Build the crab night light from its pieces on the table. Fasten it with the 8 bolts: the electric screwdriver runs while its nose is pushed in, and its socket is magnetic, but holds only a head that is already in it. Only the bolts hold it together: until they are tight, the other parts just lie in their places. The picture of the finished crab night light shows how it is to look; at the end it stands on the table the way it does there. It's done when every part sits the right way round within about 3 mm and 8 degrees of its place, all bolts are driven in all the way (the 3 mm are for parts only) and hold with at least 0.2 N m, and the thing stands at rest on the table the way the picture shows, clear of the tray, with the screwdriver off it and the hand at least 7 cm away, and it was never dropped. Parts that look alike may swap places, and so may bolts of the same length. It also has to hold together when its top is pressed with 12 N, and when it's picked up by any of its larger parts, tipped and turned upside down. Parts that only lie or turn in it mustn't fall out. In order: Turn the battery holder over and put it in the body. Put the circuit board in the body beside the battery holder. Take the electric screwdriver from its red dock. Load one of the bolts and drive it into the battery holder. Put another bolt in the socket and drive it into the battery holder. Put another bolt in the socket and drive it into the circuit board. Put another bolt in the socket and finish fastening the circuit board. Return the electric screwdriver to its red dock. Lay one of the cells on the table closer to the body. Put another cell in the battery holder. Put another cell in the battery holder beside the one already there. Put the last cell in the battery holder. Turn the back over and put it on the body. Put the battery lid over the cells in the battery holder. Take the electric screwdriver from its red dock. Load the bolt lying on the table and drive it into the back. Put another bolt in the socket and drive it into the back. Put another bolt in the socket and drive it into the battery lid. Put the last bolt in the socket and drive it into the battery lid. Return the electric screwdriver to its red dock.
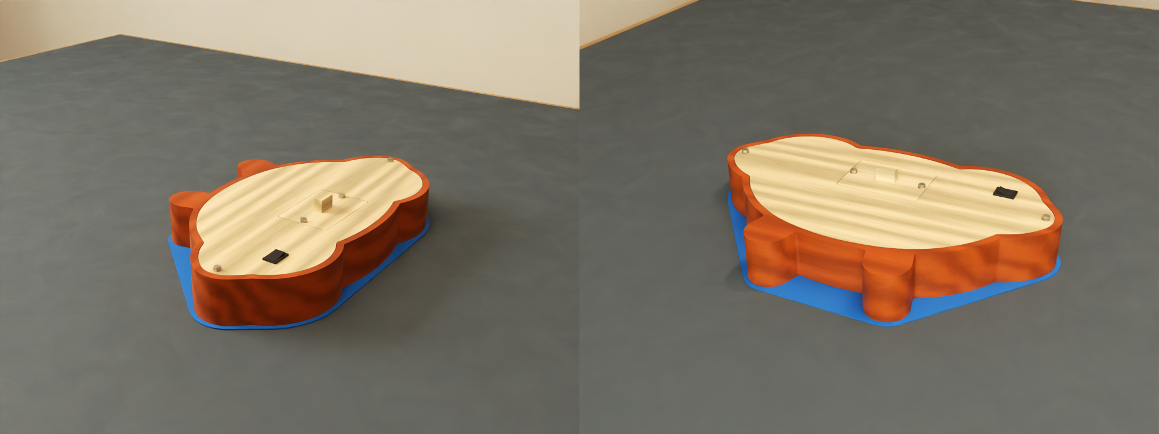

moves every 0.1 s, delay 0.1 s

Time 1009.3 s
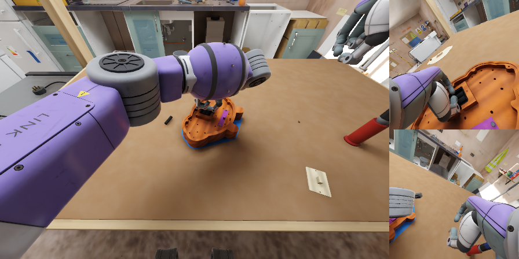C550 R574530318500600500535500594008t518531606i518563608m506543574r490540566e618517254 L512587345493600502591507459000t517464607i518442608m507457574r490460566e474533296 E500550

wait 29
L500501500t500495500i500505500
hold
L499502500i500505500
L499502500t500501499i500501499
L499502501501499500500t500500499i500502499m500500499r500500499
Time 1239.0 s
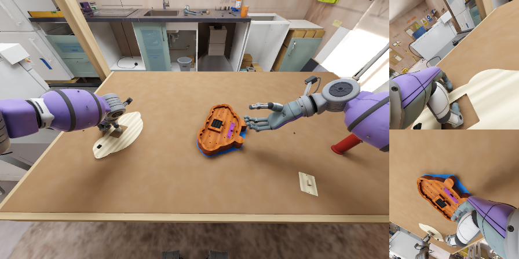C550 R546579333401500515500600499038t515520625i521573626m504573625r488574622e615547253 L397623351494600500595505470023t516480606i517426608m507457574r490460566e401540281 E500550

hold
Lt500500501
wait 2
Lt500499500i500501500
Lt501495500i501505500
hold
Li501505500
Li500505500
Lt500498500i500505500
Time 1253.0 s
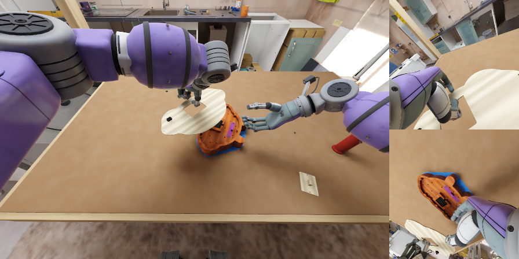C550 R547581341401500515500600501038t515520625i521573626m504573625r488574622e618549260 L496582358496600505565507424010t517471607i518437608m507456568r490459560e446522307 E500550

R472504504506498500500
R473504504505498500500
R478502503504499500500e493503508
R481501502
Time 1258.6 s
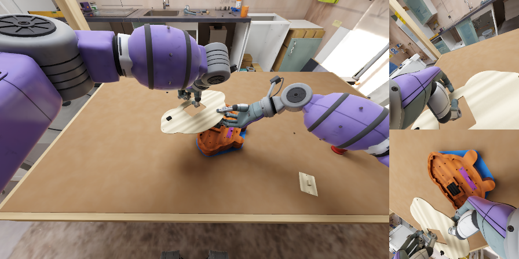C550 R520581336401499512500599510000t516540624i522551626m504551624r487549622e607554263 L493580350496600505566507425010t517471606i518436608m507456568r490459560e442520299 E500550

Li501505498
Ri497477488m501493496 Lt500497498m500500499r500500499
Ri498477489 Li501506497
Li501505498m500500499
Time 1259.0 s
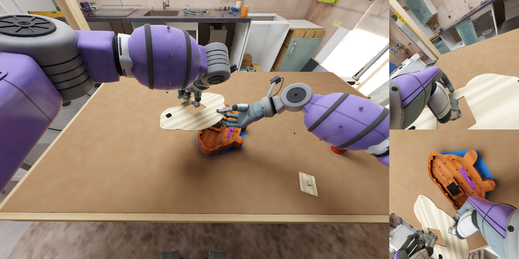C550 R520581336401499512500599510000t516540624i521552626m504551624r487548621e607554263 L493580350496600505566507425010t517471606i518436609m507456567r490459560e442520299 E500550

Lt500499499i500502499
Lt500501500i500499500m500500501r500500501
Lt500502500
Rt502531484 Lt500503500i500498500
Lt500503500i500497500
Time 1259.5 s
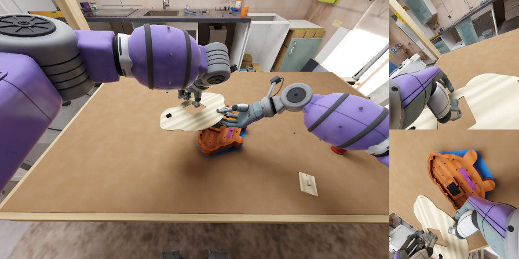C550 R520581336401499512500599510000t516540624i521552626m504550624r487548621e607554263 L493580350496600505566507425011t517472607i517436609m507456567r490459560e442520299 E500550

Lt499505500i499493500m500500501r500500501
Lt499506500i499492499m500500504r500501503
Lm500500505r500501504
Lm500500505r500501504
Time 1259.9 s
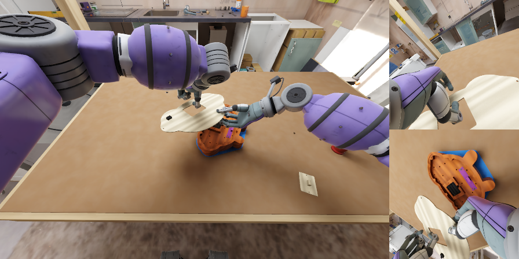C550 R520581336401499512500599510000t516540624i521552626m504550623r488548621e607554263 L493580350496600505566507425020t516477606i517429608m507456569r490459561e442520299 E500550

Lr500500503
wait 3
Rr501496498
hold
Rt501531485
hold
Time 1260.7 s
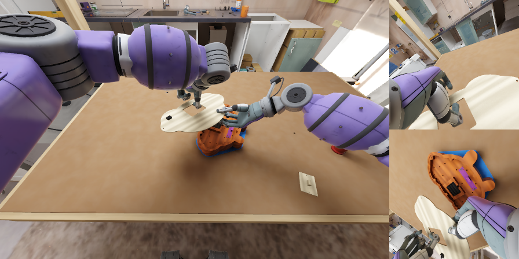C550 R520581336401499512500599510000t516540624i521552626m504550623r488548621e607553263 L493580350496600505566506425024t516480606i517426608m507456574r490460566e442520299 E500550

hold
Rt501531484
hold
hold
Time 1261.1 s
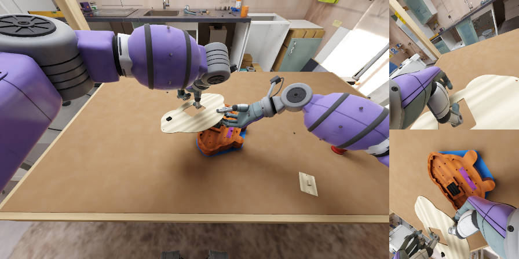C550 R520581336401499512500599510000t516540624i521552626m504550623r488548621e607554263 L493580350496600505566506425024t516480606i517426608m507456574r490460566e442520299 E500550

hold
Rm501493496
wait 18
Rt500530485
hold
hold
hold
Rr501495498
hold
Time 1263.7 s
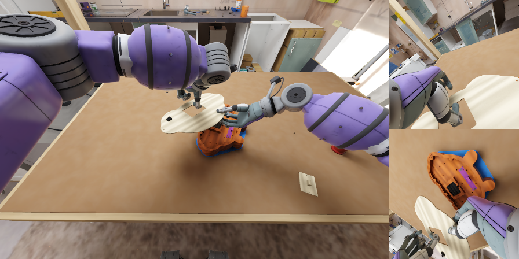C550 R520581336401499512500599510000t516540624i521552626m505550623r488548621e607553263 L493580350496600505566506425024t516480606i517426608m507456574r490460566e442520299 E500550

hold
hold
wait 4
R500506501 L500496500
R499512501 L501490500
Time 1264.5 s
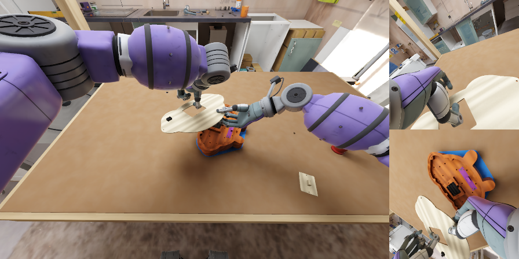C550 R520581336401499512500599510000t516540624i521552626m505550623r488547621e607554263 L493580350496600505566506425024t516480606i517426608m507456574r490460566e442520299 E500550

R498512501502499499500 L501482500
R496506500505498498500 L500476499
R494499500508497496500r501495497 L494473497499501500500
R492492500510496495500 L487476494499502500500
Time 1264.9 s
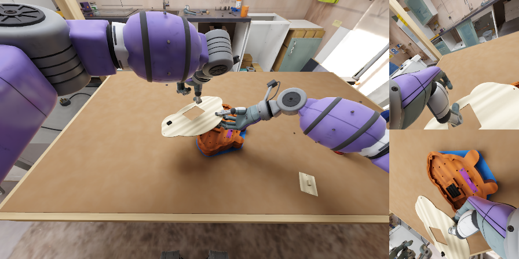C550 R519585336401500510501599514000t516540624i521552626m505550623r488547621e606555263 L493573350496600505566507425024t516480606i517426608m507456574r490460566e442517298 E500550

R490488500512495494500 L476482490499504500500e471486493
R489488499513495494500r501496498 L464490487499505500500
R489488499513494494500 L457493485499506499500
R489489499513494494500 L456494483498506499500
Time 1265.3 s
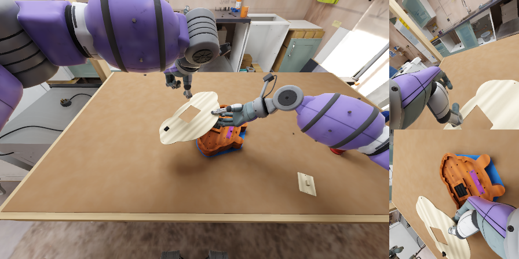C550 R516583336400506505507596529000t516540624i521552626m505550623r488546621e605554265 L485567347496600505562506422024t516480606i517426608m507456574r490460566e430513295 E500550

R490486500513495494500 L458491484499506500500e453494478
R491488499513495494500 L458491484499506500500
R491488500513495494500 L457491484498506500500
R490489500512495494500 L457492484498506500500
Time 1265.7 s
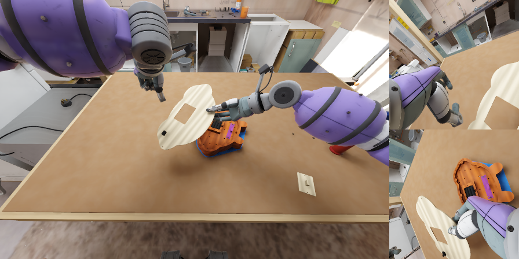C550 R511579336401515498512587548000t516540624i521552626m505550623r488546621e604552267 L466564340498600504555505416024t516480606i517426608m507456574r490460566e408512286 E500550

R490488500513494494500 L457492484499506499500
R490488499513494494500m500493496 L459492485499506499500
R490488499513495494500 L459492484498506500500
R489488500513495494500 L459492483498506500500
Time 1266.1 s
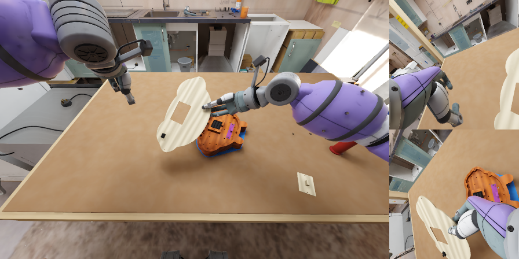C550 R507574336404526493515573567000t516540624i521552626m505550623r488546621e603551270 L446560332499600502546502411024t516480606i517426608m507456574r490460566e391514271 E500550

R489489500513495494500 L461494484499506500500
R490491499513494494500 L465496487499505500500
R490493499512494494500e498497508 L473497491499504500500
R490495499512495494500r500497498 L482498493499503500500e491504479
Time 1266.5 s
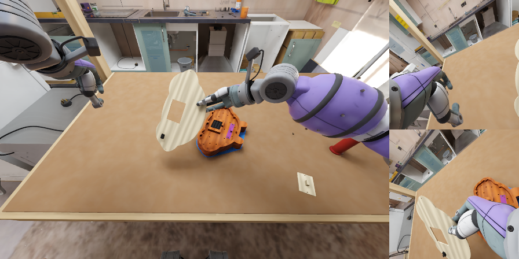C550 R502569335407537492515556581000t516540624i521552626m505550623r488546621e601550272 L429558325499600501538501407024t516480606i517426608m507456574r490460566e379518254 E500550

R489495499513495494500 L489498496
R490494499513494494500
R490497499513494494500r501496498
R489497500513495494500
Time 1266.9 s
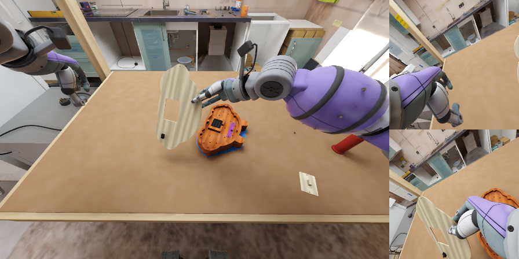C550 R502567342412547493513539591000t516540624i521552626m505550623r487547620e603549283 L427556331500600500535500406024t516480606i517426608m507456574r490460566e380518256 E500550

R489496499513495494500
R490496499513495494500
R490496499513495494500e495497505
R489496499513494494500
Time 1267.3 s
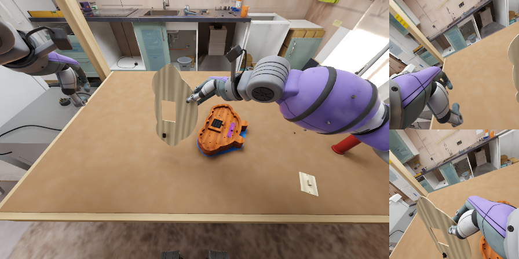C550 R497566342417556496508519598000t516540624i521552626m505550623r488546620e600549285 L427557331499600500535500406024t516480606i517426608m507456574r490460566e380518256 E500550

R489496498513494494500
R489496498513494494500
R490496499513495494500
R490496499513495494500
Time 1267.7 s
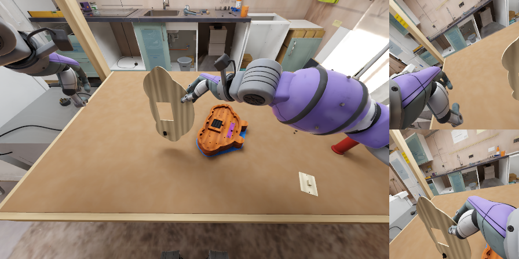C550 R490563334422563500501501600000t516540624i521552626m505550623r488546620e595547280 L424555322499600500535500406024t516480606i517426608m507456574r490460566e377516248 E500550

R489498499513494494500
R489499498513494494500
R490501498513495494500
R490502499513495494500r501497499
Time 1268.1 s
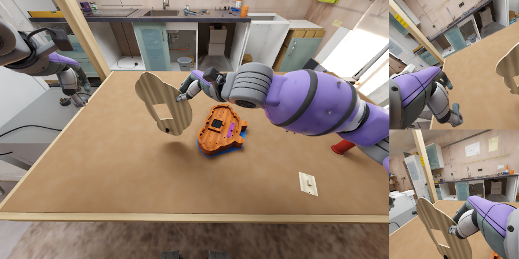C550 R485562334429570508490479597000t516540624i521552626m505550623r488546620e592547282 L424555322499600500535500406024t516480606i517426608m507456574r490460566e377516248 E500550

R490503499513495494500e494501504
R490504498512495494500
R489504497513494494500
R490505497513494494500
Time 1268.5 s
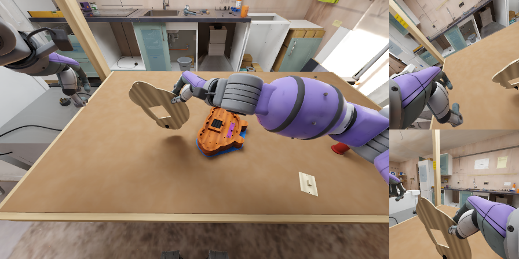C550 R485565342434574516482464592000t516540624i521552626m505550623r488547621e592550291 L427557331499600500535500406024t516480606i517426608m507456574r490460566e380519256 E500550

R490505498513495494500
R490504498513495494500m499492496
R490505498512494494500
R489505498513494494500m500493496
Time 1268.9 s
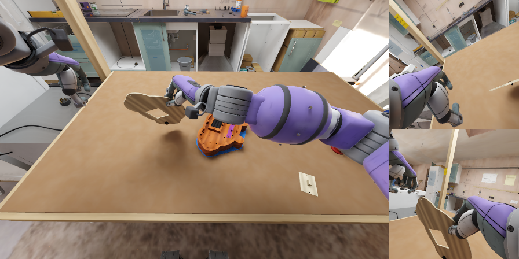C550 R480567341440576525471449581000t516540624i521552626m505550623r488547621e589553292 L427557331499600500535500406024t516480606i517426608m507456574r490460566e380519256 E500550

R489505498513495494500t499530485m502495498
R489505498513495494500m502496498
R489505498513494494500m501494497e493501503
R489505498512494494500m500493496
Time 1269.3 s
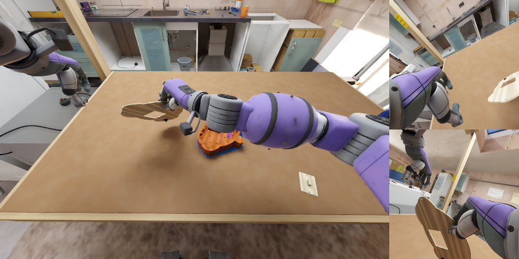C550 R475569340445575536458437565000t516540624i521552626m504550623r488547621e586555293 L427557331499600500535500406024t516480606i517426608m507456574r490460566e380519256 E500550

R491506499511495495500
R493508499509496496500
R496512499506498497500m501494497
R498516499
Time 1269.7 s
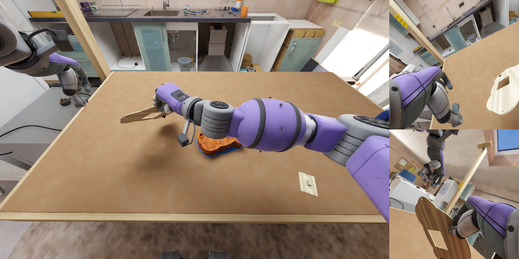C550 R468570332447573544448431550000t516540624i521552626m503550623r488547621e580555286 L424555322499600500535500406024t516480606i517426608m507456574r490460566e377517248 E500550

R499516499501500500500
R500515499
R501511500m501494496
hold
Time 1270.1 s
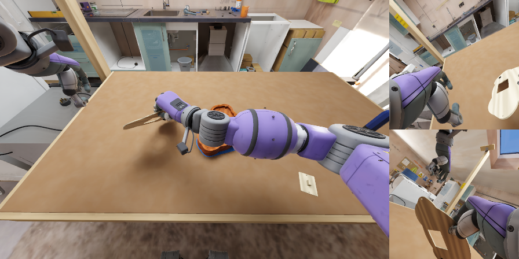C550 R467577331448572546447431548000t516540624i521552626m503550623r488547621e580560284 L424555322499600500535500406024t516480606i517426608m507456574r490460566e377517248 E500550

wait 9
Rt498529486
hold
hold
Rt498530485
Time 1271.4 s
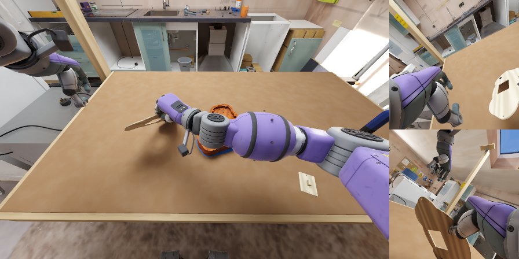C550 R467578331448572546447431548000t516540624i521552626m503550623r488547621e580561283 L424555322499600500535500406024t516480606i517426608m507456574r490460566e377517248 E500550

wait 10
Rm502493496
hold
Rm501493496
Rm500492496
hold
hold
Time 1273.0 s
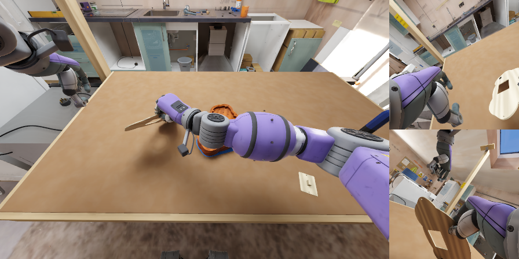C550 R467578331448572546447431548000t515540624i521552626m504550623r488547621e580561283 L424555322499600500535500406024t516480606i517426608m507456574r490460566e377517248 E500550

hold
hold
Rt498529486
hold
hold
Rt498530485
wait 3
R500504500m500492495
R500508499t498524489i498482491m500494496
R500509499t499509497i499493498m500498499r500499499e500503498
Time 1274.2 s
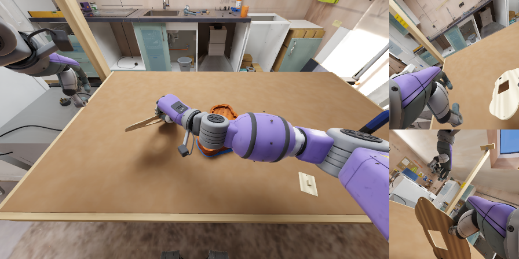C550 R467579331448572546447431548000t515540624i521552626m504550623r488547621e580562283 L424555322499600500535500406024t516480606i517426608m507456574r490460566e377517248 E500550

R501509499t500499500i500501500m500501500r500501500
R503508498t500499500m500501500
R505507496t500501500
R506508494t500501500i500501500m500501500r500501500
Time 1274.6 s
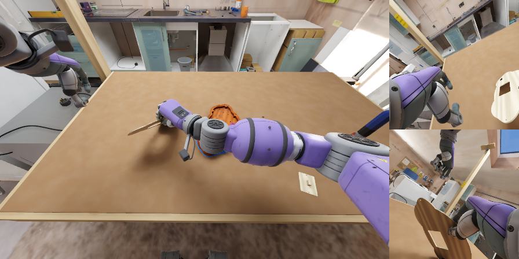C550 R468583330448572546447431548000t516537625i521553626m504551623r488548621e580564282 L424555322499600500535500406024t516480606i517426608m507456574r490460566e377517248 E500550

R508510493499500499500t499498499i500503500m501503500r500503500
R510514492499499498500t499497499i500504499m501503500r500504500
R511517491499499498500t499499499i500501500m501501500r500501500
R512520490498500498500t500496500i500506500m500504501r500507500
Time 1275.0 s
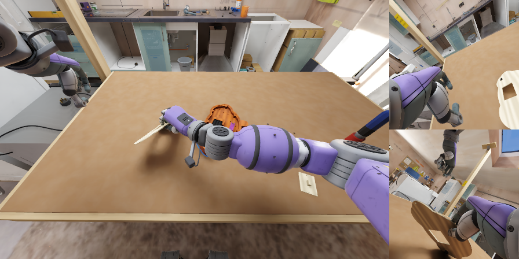C550 R472588327449573545445432548005t515535624i521556626m505554623r488551621e583566279 L424555322499600500535500406024t516480606i517426608m507456574r490460566e377517248 E500550

R511520491498500498500t500497500i500504500m499505501
R510522493498500498500m499505501r500508500
R509523494498500498500i500502500m499504501r500506500e505505492
R508522494497500497500t500499500i500502500m500504501r500506500
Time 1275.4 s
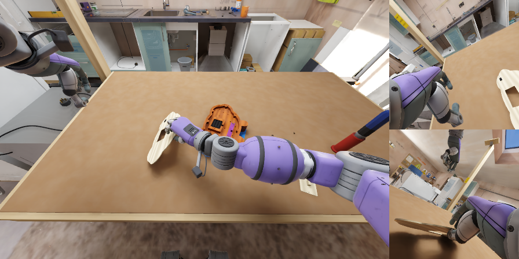C550 R476597324451576543443435550014t515531624i521560626m504558624r488558621e587569273 L424555322499600500535500406024t516480606i517426608m507456574r490460566e377517248 E500550

R506522494497500497500t500499500
R504521496497500497500r500502500
R502520498497500496500t500498500i500502500m500503500r500502500
R500517499496500495500t500495500i500505500m500506500r500505500
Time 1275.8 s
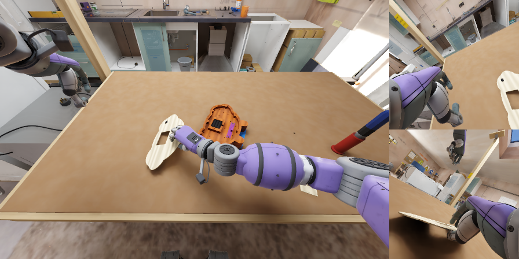C550 R479606322454579540441439553017t515530624i521562626m504562625r488563621e588571271 L424555322499600500535500406024t516480606i517426608m507456574r490460566e377517248 E500550

R500516500495500495500
R500513501495500495500m500503500
R500511500496500495500i500502500m500501500
R501508498496500495500t500498500i500503500m500502500r500502500
